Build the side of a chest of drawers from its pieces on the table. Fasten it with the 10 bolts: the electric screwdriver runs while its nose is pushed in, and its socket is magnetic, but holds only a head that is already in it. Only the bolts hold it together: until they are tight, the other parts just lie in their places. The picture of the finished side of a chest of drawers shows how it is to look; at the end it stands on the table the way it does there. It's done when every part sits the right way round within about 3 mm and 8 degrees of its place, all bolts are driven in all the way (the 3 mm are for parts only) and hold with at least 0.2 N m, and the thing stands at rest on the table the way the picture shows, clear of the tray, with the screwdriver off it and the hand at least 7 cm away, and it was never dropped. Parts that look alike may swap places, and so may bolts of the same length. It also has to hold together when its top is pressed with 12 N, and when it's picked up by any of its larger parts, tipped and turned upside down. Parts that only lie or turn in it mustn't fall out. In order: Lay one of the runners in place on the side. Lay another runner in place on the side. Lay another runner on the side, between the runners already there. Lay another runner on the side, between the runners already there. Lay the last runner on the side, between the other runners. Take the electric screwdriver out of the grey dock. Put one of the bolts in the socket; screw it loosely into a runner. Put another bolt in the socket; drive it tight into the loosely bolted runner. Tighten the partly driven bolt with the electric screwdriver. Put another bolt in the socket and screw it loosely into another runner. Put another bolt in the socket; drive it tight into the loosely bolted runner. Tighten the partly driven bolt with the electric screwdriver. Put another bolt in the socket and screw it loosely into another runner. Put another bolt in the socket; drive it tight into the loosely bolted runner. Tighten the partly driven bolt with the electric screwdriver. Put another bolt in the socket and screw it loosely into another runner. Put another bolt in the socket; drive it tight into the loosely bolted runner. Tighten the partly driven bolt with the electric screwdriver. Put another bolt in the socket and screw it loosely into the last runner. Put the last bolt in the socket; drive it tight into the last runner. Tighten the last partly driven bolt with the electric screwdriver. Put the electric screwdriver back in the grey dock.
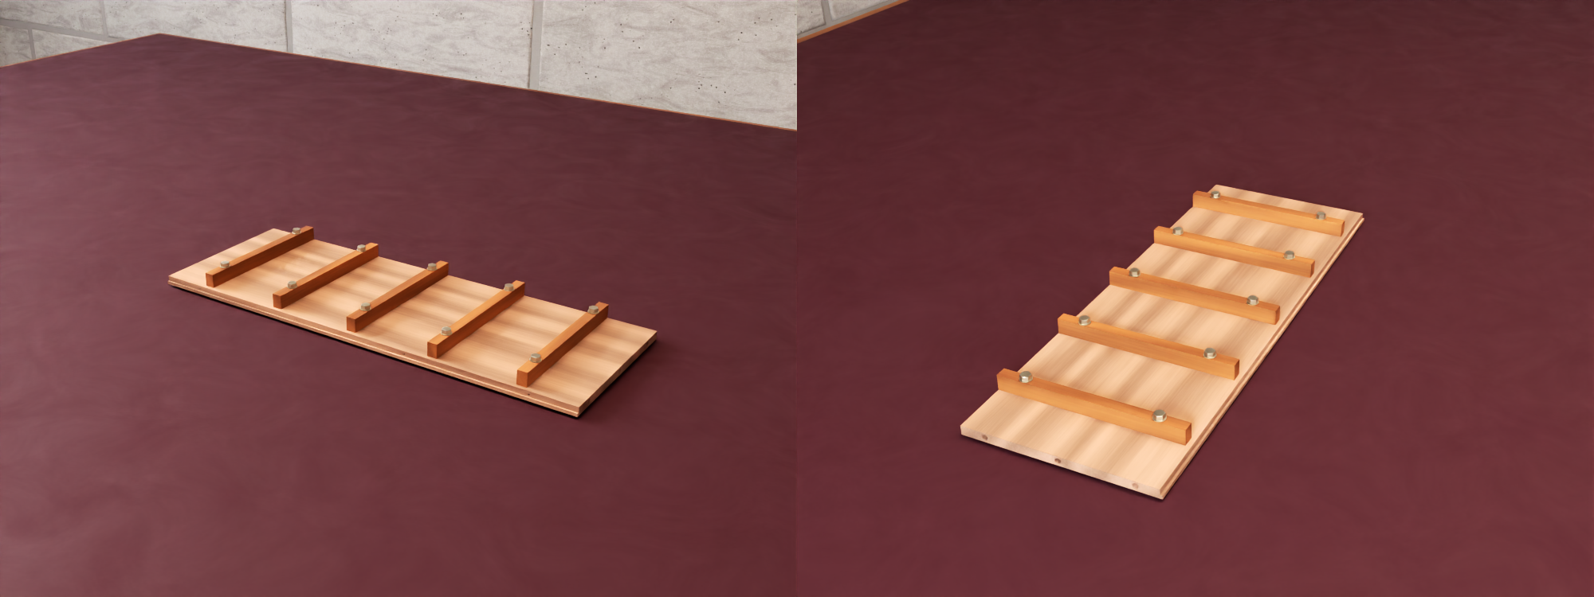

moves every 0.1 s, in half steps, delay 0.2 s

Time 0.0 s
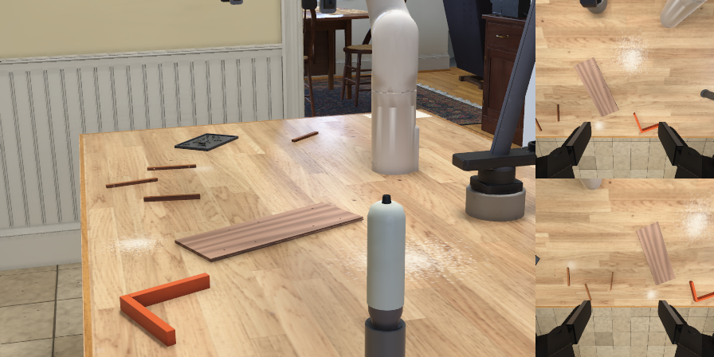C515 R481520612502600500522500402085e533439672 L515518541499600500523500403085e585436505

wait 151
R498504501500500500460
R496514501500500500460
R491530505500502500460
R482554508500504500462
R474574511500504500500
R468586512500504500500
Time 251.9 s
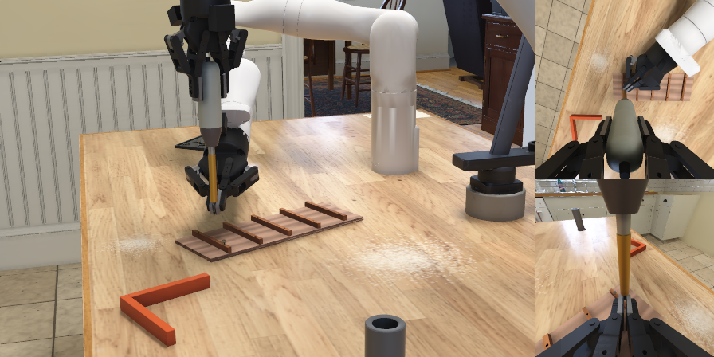C515 R474596561489544411401500512002e463519697 L473548558500600499581500559036e542452521

L500498500500490500500
hold
hold
L500496500
hold
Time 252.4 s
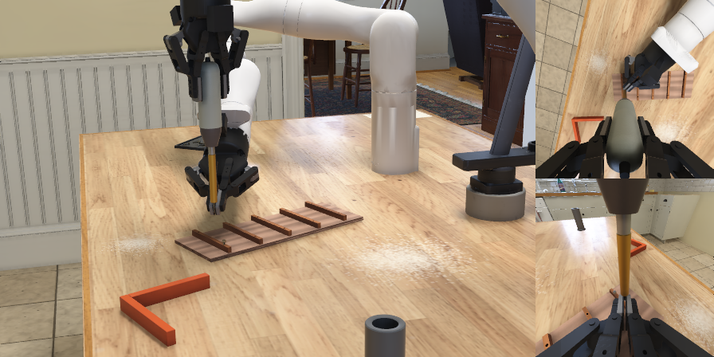C515 R474596561489544411401500512002e462519696 L472548558500600500584500555036e541453521

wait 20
R500500500500500500505
R500502500500500500504
hold
hold
hold
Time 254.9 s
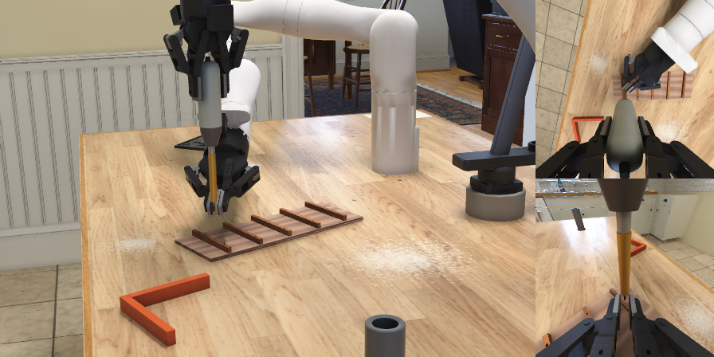C515 R474597561489544411401500512010e462519697 L473548558500600500584500555036e542452521

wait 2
R501500502 L500496500
R501502508 L500494500
R501508515502500499500 L500494500
R501514516508500499500
R502520514514500498500 L500496500
R501528508518500498500
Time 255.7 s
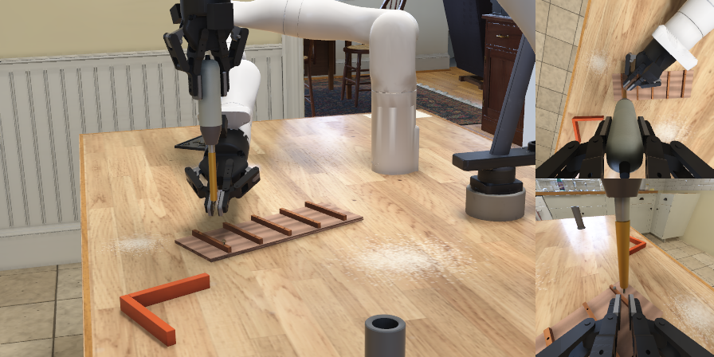C515 R474598564489545411401500513010e463520698 L473547558500600500584500555036e542452521

R499532504518500498500 L496498501
R498528501 L493502504
R498522501504502499500 L486506509
R501516502e496510495 L477510514
R504508499 L470512518
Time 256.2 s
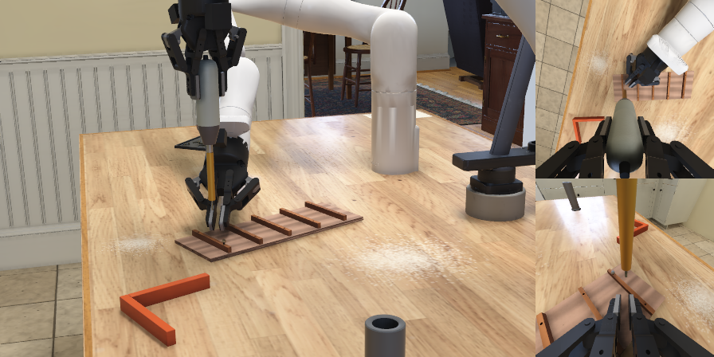C515 R474605565489555417401500513010e463510689 L472548558500600500584500555036e541453521

R503508501 L471518520
R503508501 L478522518
R503510501502498499500 L489524512
R503510501502498499497 L496522508
R503510501502500499500 L499520504
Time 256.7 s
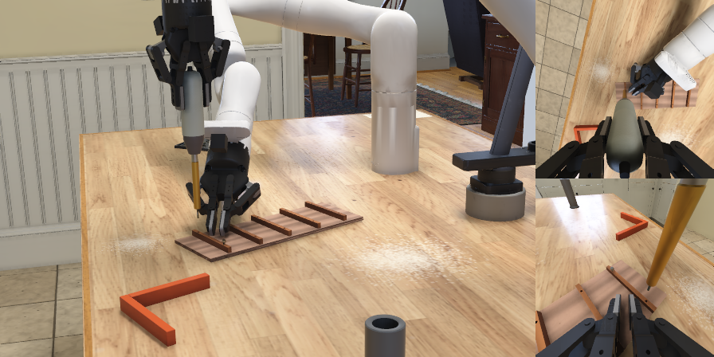C515 R474606565489555417401500513010e462512689 L465553563500600499584500555036e534459525

L501512502
R499510503502500499504 L500508500
hold
hold
L500498500
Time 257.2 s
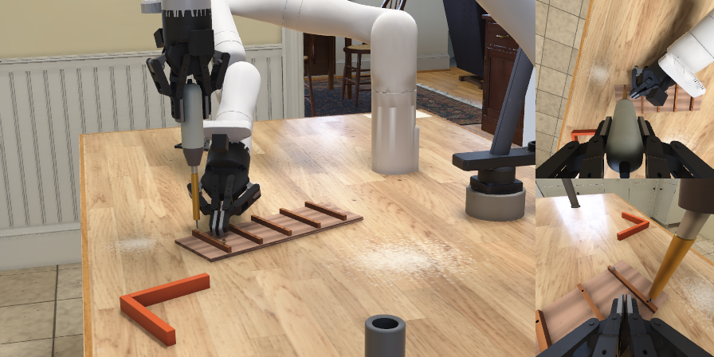C515 R474606565489555417401500512003e462512689 L465557564500600500584500555036e533460526

hold
R505510503501500497497
hold
hold
R505510503502500499495
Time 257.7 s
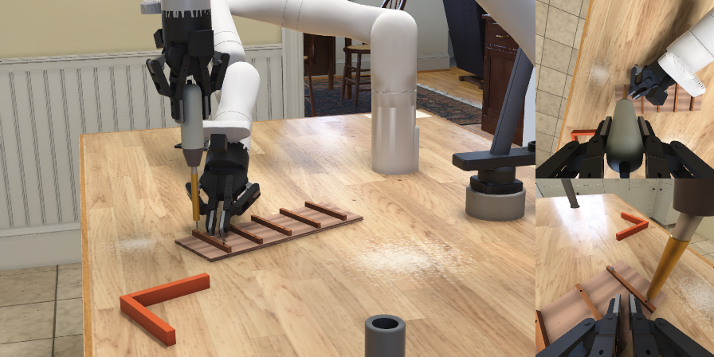C515 R474606565489555417401500513010e462512689 L465557564500600500584500555036e533460526

R501510502502502499504
hold
R501510502
hold
R504510501503498497497
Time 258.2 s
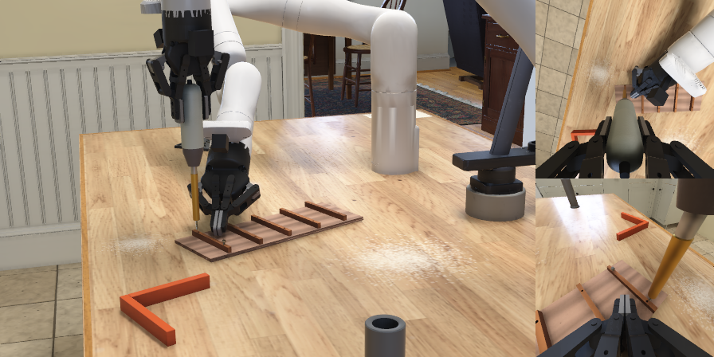C515 R474606565489555417401499513010e462512689 L465557564500600500584500555036e533460526

hold
hold
R503510501502500499503
hold
hold
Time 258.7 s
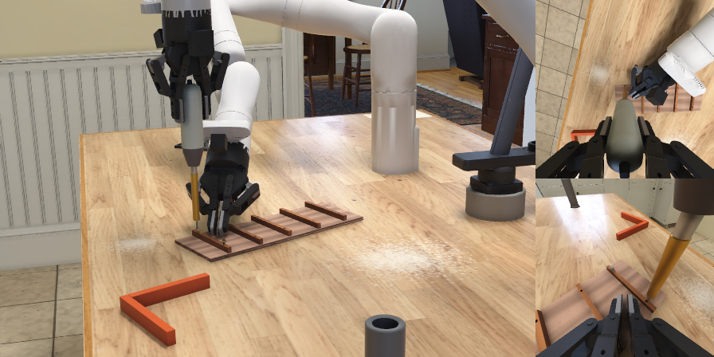C515 R474606565489556418401500513006e462512689 L465557564500600500584500555036e533460526

hold
R503510501
hold
hold
hold
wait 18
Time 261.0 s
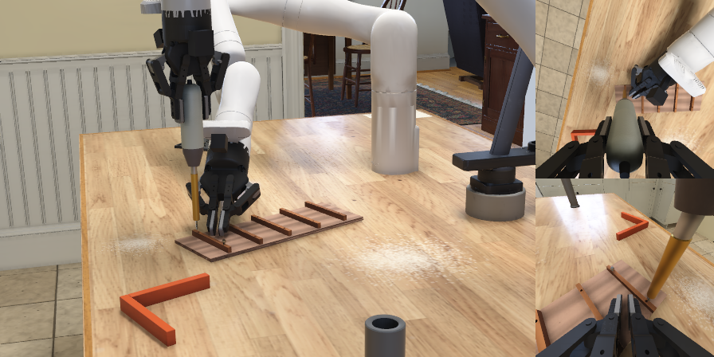C515 R474606565489556418401499513008e462512689 L465557564500600500584500555036e533460526

hold
hold
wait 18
L502498499
L504498499
L504498499
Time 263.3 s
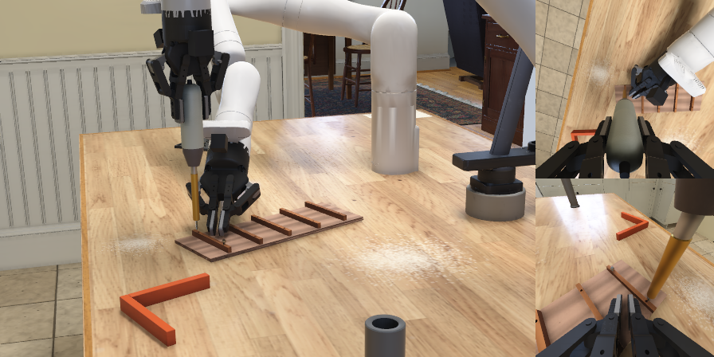C515 R474606565489556418401499513008e462512689 L465557564500600500584500555036e533460526

L502500499
hold
L500502500
hold
L500502500
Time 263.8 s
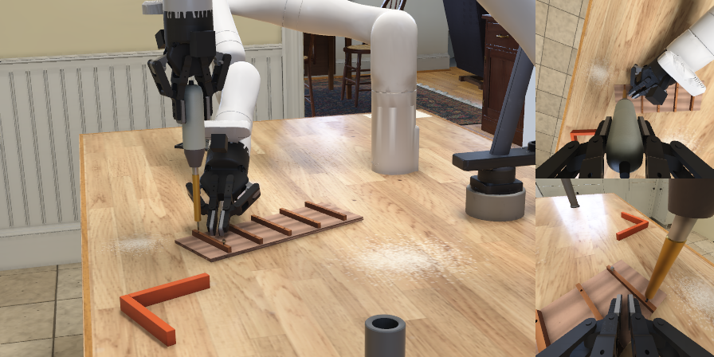C515 R474606565489556418401499513008e462512689 L465558564500600500584500555036e533459525

L500502500
hold
L500502500
hold
L500500500
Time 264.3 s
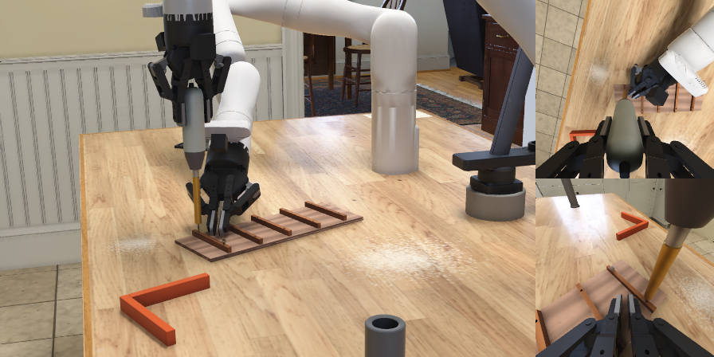C515 R474606565489556418401499513008e462512689 L465559564500600500584500555036e533460525

hold
hold
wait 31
L500500500
L500504500
L500506500
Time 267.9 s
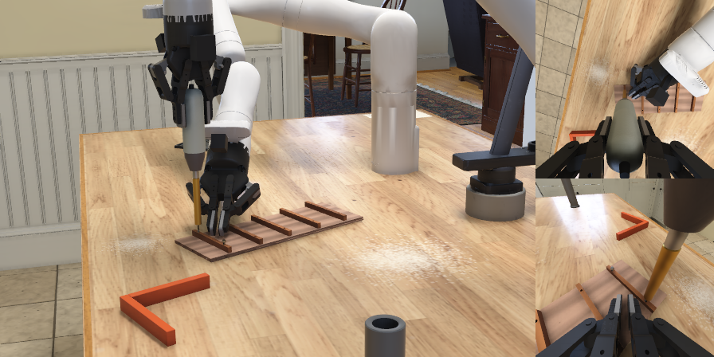C515 R474606565489556418401499513008e462512689 L465559564500600500584500555036e533460525

L500504500
L500502500
hold
L501500497
L501500497
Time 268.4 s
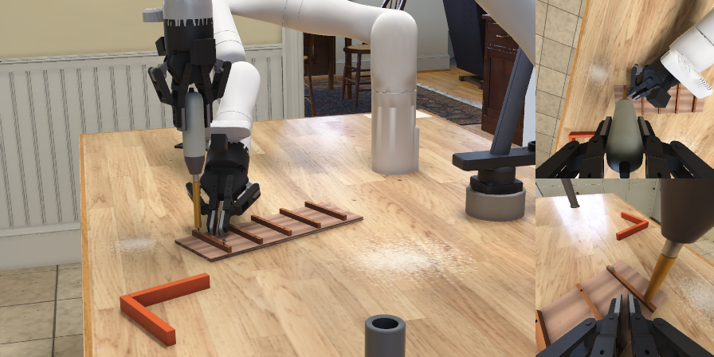C515 R474606565489556418401499513008e462512689 L465561564500600500584500555036e532460526

hold
L503500501
hold
L499500503
hold
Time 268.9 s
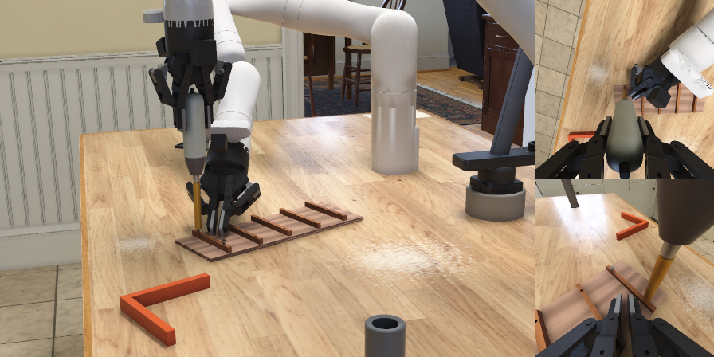C515 R474606565489556418401499513008e462512689 L465561563500600500584500555036e533460525

L497500497
L501500496
L503500495
L504500501
L503500503
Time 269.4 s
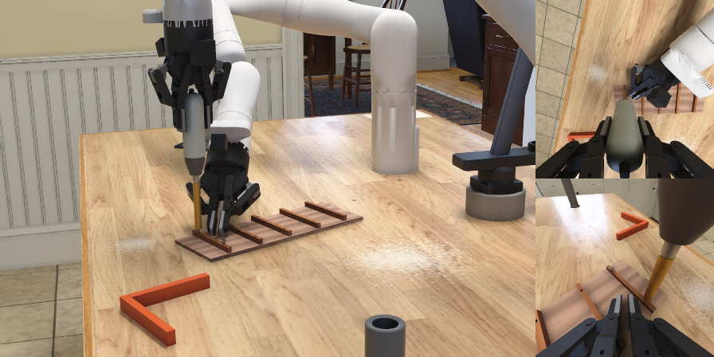C515 R474606565489556418401499513008e462512689 L465561563500600500584500555036e532460525

hold
L498498501
hold
hold
hold
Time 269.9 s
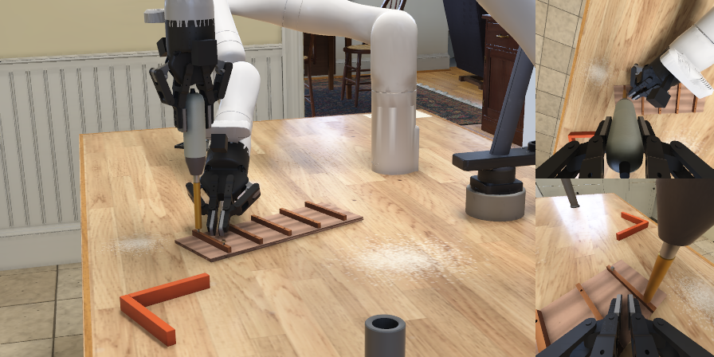C515 R474606565489556418401499513008e462512689 L465561564499600500584501555036e533460526

hold
hold
hold
L500498500499500498500
hold
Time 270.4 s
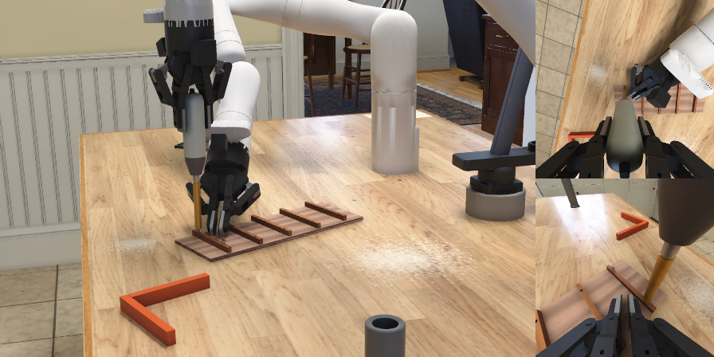C515 R474606565489556418401499513008e462512689 L465561564500600500584501555036e532460525

hold
hold
hold
hold
hold
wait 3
